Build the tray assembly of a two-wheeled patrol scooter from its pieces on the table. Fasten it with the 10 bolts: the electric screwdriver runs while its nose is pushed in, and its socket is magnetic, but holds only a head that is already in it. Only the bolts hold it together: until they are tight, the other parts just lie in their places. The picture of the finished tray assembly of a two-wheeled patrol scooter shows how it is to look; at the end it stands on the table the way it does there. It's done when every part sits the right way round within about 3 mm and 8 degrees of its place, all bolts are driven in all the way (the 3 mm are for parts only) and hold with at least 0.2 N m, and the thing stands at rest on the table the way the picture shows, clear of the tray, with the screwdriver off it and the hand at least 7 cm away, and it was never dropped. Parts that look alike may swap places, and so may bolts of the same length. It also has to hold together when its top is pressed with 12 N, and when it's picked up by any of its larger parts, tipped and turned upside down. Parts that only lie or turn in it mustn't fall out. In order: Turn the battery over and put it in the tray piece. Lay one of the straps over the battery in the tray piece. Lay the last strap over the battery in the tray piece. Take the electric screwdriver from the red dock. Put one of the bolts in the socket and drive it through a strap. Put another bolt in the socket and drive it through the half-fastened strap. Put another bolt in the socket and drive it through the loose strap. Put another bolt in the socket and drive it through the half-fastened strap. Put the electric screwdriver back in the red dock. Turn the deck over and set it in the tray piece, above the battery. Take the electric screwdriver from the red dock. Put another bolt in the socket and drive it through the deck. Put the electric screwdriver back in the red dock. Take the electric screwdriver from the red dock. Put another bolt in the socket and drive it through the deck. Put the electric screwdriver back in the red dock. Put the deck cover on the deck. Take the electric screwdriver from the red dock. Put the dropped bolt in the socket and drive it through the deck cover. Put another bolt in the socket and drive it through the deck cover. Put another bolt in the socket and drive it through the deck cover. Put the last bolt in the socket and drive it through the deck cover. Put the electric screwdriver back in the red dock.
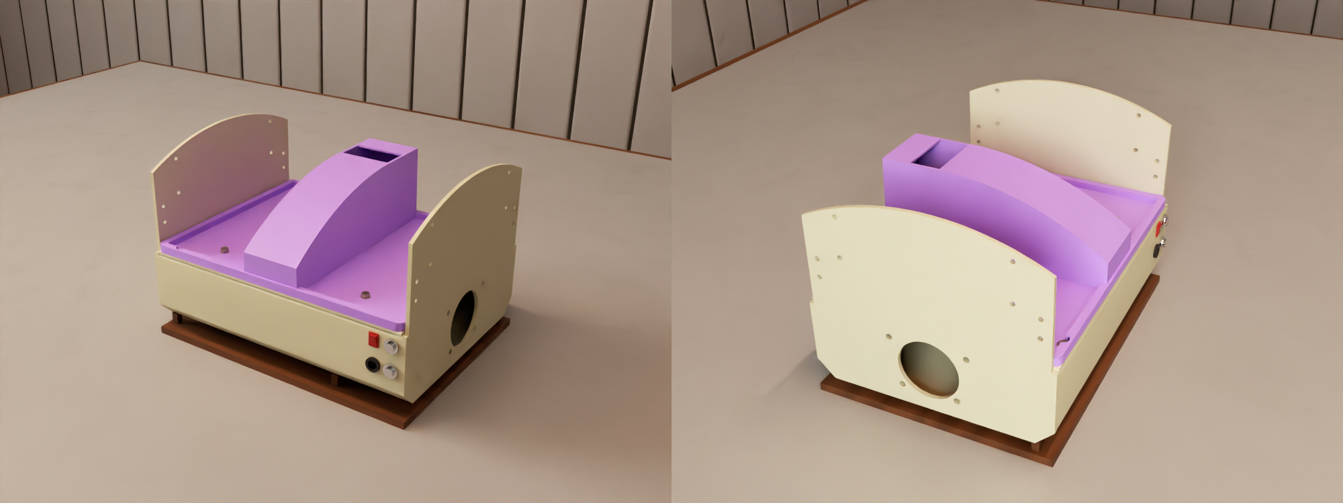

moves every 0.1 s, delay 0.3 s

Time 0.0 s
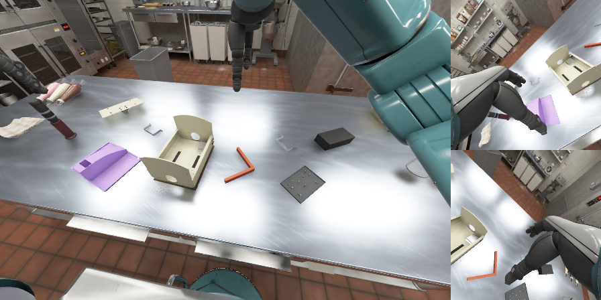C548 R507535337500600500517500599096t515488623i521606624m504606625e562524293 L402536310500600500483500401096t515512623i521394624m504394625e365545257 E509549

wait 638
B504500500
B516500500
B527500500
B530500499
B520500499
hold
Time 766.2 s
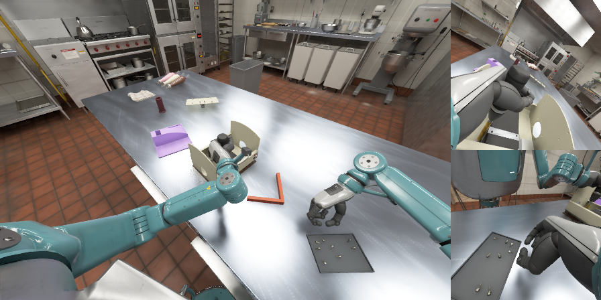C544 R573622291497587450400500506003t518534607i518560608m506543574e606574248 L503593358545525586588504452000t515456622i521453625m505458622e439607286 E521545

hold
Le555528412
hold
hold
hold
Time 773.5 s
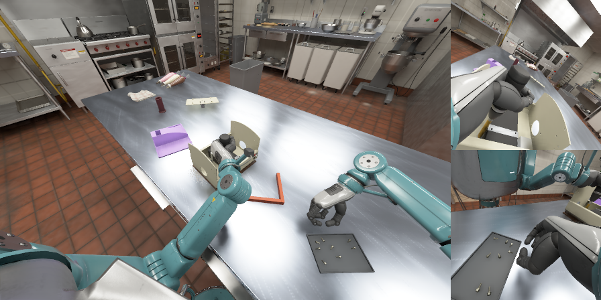C544 R573622291497587450400500506003t518534607i518560608m506543574e606574248 L505592357546524586588505452000t515456622i521453625m505458622e458613259 E521545

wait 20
L499500501
L498500502
L497500503
L497500503
L498500502
L499500501
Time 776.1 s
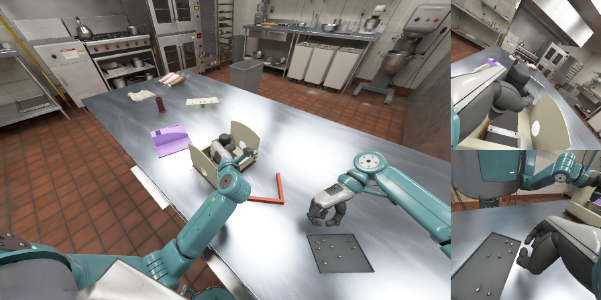C544 R573622291497587450400500506003t518534607i518560608m506543574e606574248 L504592358546524586588505452000t515456622i521453625m505458622e458613259 E521545

hold
hold
L500500500
hold
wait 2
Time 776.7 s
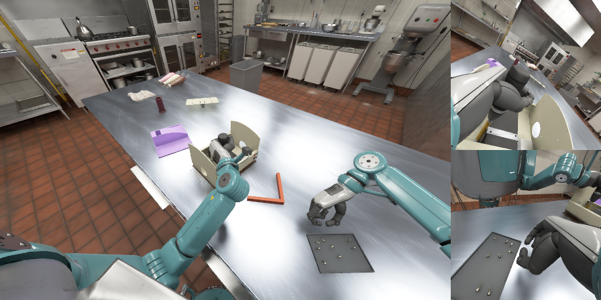C544 R573622291497587450400500506003t518534607i518560608m506543574e606574248 L504592359545524586588504452000t515456622i521453625m505458622e457613260 E521545

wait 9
Li496534476
hold
hold
hold
hold
hold
hold
hold
hold
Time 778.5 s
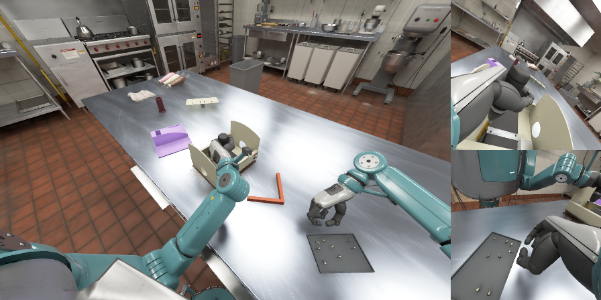C544 R573622291497587450400500506003t518534607i518560608m506543574e606574248 L504592359545524586588504452000t515456622i521453625m505458622e457613260 E521545

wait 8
L500501499
L501504497500501501500
L501507497
hold
L500505500
L500505500
L500505500
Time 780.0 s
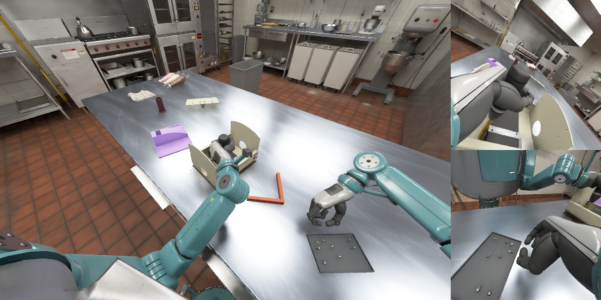C544 R573622291497587450400500506003t518534607i518560608m506543574e606574248 L504593358546524585587505452000t515456622i521453625m505458622e457614259 E521545

hold
L500505500
L500505500500501500500
L500506500
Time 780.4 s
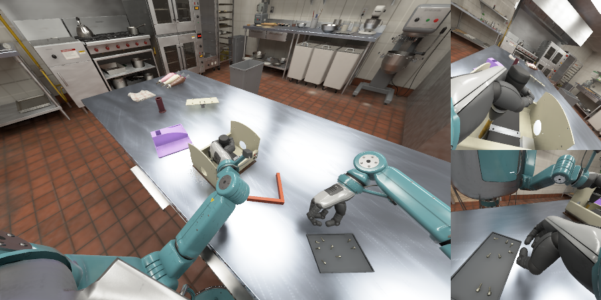C544 R573622291497587450400500506003t518534607i518560608m506543574e606574248 L504594358546525585587505451000t515456622i521453625m505458622e457614259 E521545

hold
hold
hold
hold
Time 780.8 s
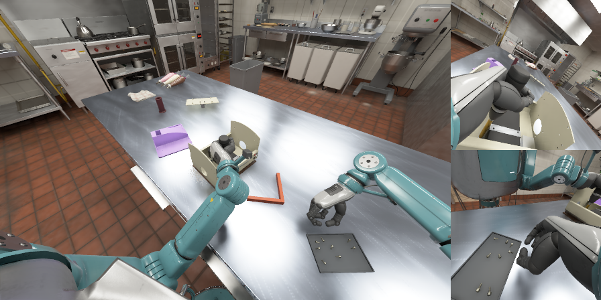C544 R573622291497587450400500506003t518534607i518560608m506543574e606574248 L504594358547525585587505451000t515456622i521453625m505458622e456614259 E521545

L500505501
L500506501501501499500
hold
L499505500
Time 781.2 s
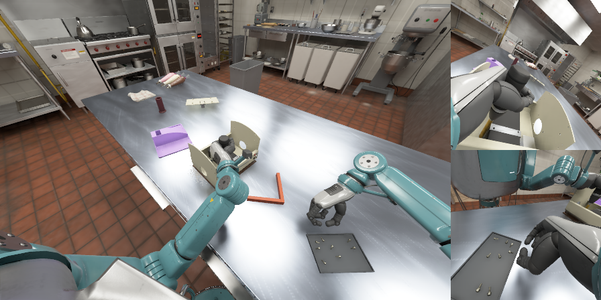C544 R573622291497587450400500506003t518534607i518560608m506543574e606574248 L504594358547525585587505451000t515456622i521453625m505458622e456614259 E521545

hold
hold
L500505500
hold
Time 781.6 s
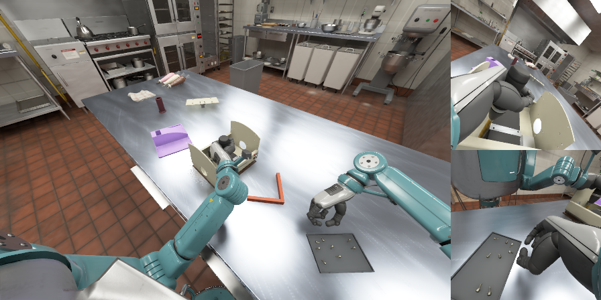C544 R573622291497587450400500506003t518534607i518560608m506543574e606574248 L504594358548525584586505450000t515456622i521453625m505458622e456614259 E521545

L500506500500501500500
hold
hold
hold
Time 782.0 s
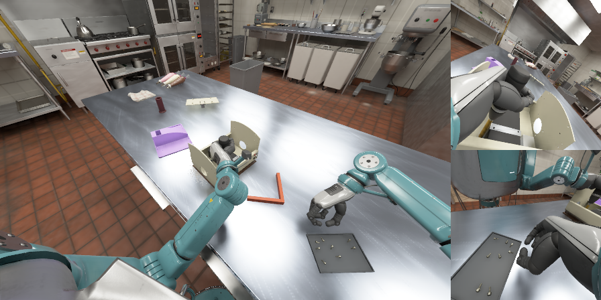C544 R573622291497587450400500506003t518534607i518560608m506543574e606574248 L504594358548525584586505450000t515456622i521453625m505458622e456614259 E521545

hold
hold
hold
hold
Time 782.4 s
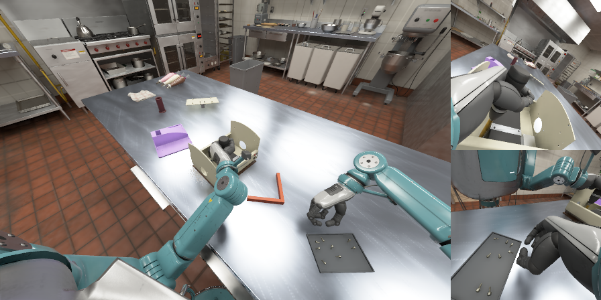C544 R573622291497587450400500506003t518534607i518560608m506543574e606574248 L504595358548525584586505449000t515456622i521453625m505458622e455614259 E521545

L500505501501501499500
Lt513469483
L500506500
L500506500500501500500
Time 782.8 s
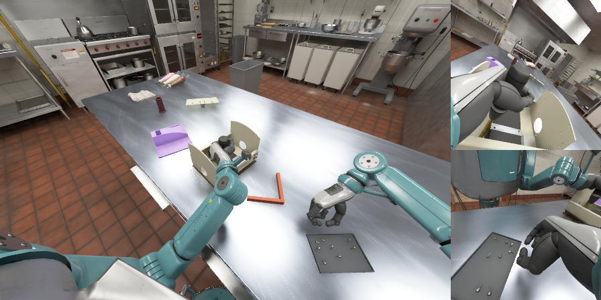C544 R573622291497587450400500506003t518534607i518560608m506543574e606574248 L504595358548525584586505449000t515456622i521453625m505458622e456614259 E521545

hold
hold
hold
hold
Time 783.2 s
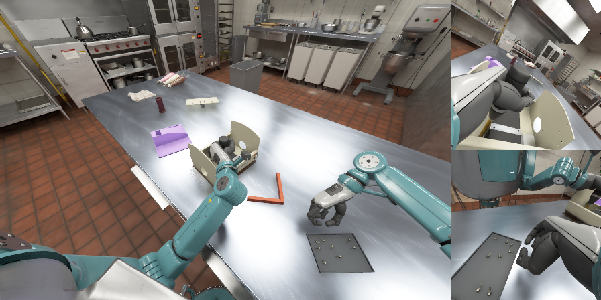C544 R573622291497587450400500506003t518534607i518560608m506543574e606574248 L505595358549525583585505448000t515456622i521453625m505458622e455614259 E521545

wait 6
L500503500
L500498500e496500503
L499494501e494500507
L498492501e494500509
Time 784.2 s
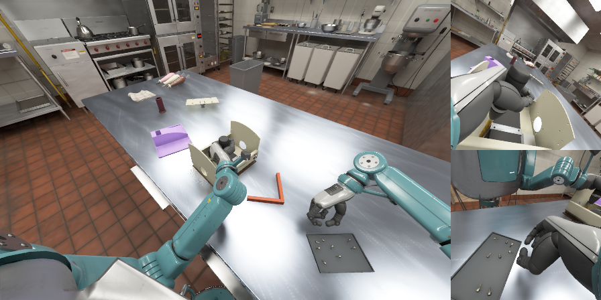C544 R573622291497587450400500506003t518534607i518560608m506543574e606574248 L505595358550526583585505448000t515456622i521453625m505458622e455614259 E521545

L499488499e495499509
L498486497e495499509
L498490498
hold
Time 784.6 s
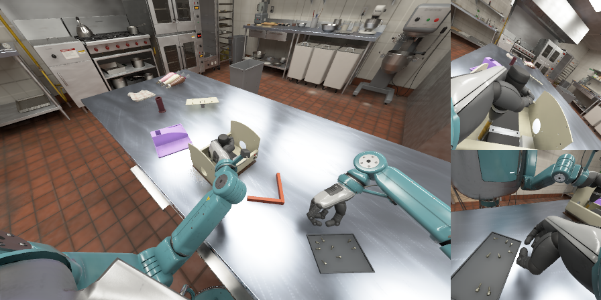C544 R573622291497587450400500506003t518534607i518560608m506543574e606574247 L504592357550525583585505448000t515456622i521453625m505458622e453614261 E521545

L500498500
hold
hold
hold
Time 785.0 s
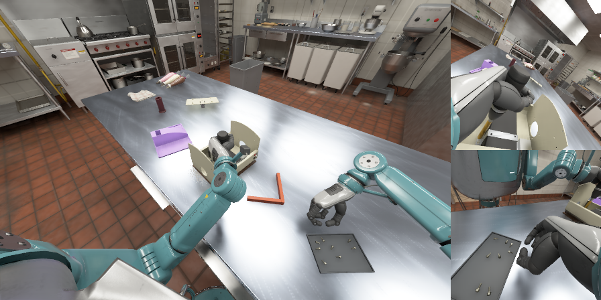C544 R573622291497587450400500506003t518534607i518560608m506543574e606574248 L504589357550524583585505448000t515456622i521453625m505458622e452614263 E521545

hold
L500500499499500500500
hold
hold
hold
hold
hold
hold
hold
hold
hold
hold
hold
hold
hold
hold
hold
hold
hold
hold
hold
hold
hold
hold
hold
hold
hold
hold
hold
hold
hold
hold
hold
L500499500
hold
hold
hold
hold
hold
hold
hold
Lt514469482
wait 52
L500498500
L501489500e497498511
L501478499e496495522
L501467499e496492533
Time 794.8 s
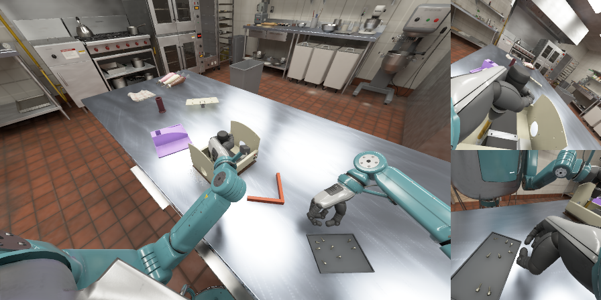C544 R573622291497587450400500506003t518534607i518560608m506543574e606574248 L504589357550525583585505448000t515456622i521453625m505458622e452614263 E521545

L501459500e497487543
L500455501e498481549
L500455501e501477548
L500457500e508478537
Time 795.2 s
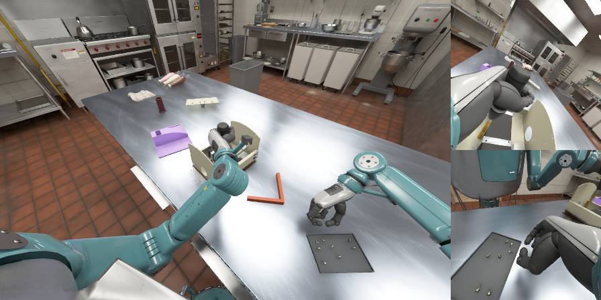C544 R573622291497587450400500506003t518534607i518560608m506543574e606574248 L504580357550524583585505448000t515456622i521453625m505458622e451612272 E521545

L500460500
L500467499
L499476500
L499487500
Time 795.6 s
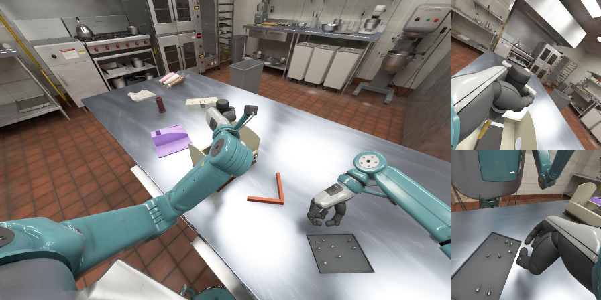C544 R573622291497587450400500506003t518534607i518560608m506543574e606574248 L504560357550524583585505448000t515456622i521453625m505458622e452603290 E521545

Le500497504
hold
hold
hold
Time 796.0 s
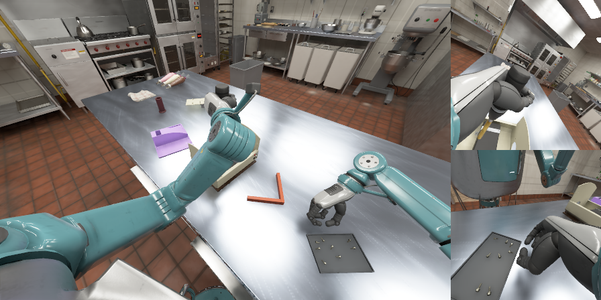C544 R573622291497587450400500506003t518534607i518560608m506543574e606574248 L504551357550525583585505448000t515456622i521453625m505458622e458599295 E521545

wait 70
Li496534476
hold
hold
hold
hold
hold
hold
hold
hold
hold
hold
hold
hold
hold
hold
hold
hold
hold
hold
hold
hold
hold
hold
hold
hold
hold
hold
hold
hold
R500502495500501500500
R499507488500502500500
R499511484500503500500
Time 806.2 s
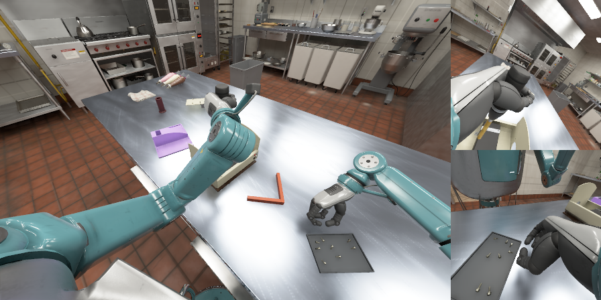C544 R573622291497587450400500506003t518534607i518560608m506543574e606574248 L504551357550525583585505448000t515456622i521453625m505458622e457598295 E521545

R499513485500503500500
R500514490500502500500
R500514496
R500511500
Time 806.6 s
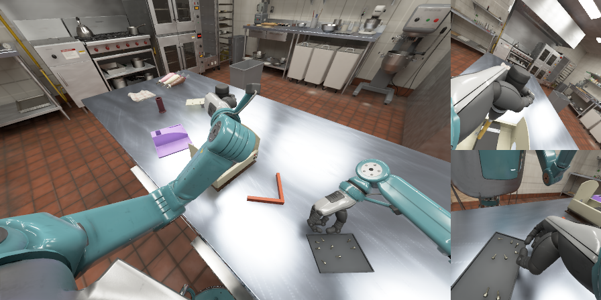C544 R573626286495587450400500509003t518534607i518560608m506543574e608576243 L504551357550525583585505448000t515456622i521453625m505458622e457598295 E521545

hold
R500501500
hold
hold
